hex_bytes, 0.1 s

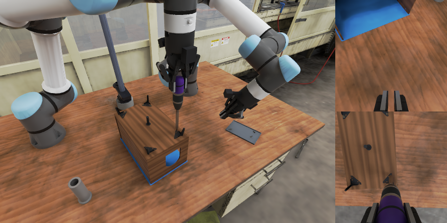R 29 259 452, 0 100 1, 85 -1 52, 34. L 240 474 556, -50 85 18, -1 -21 98, 8. Camera 1394, -1 64 77, 100 2 0

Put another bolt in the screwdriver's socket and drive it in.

7FF7FF800800800801B897427E47F586174F778E4F
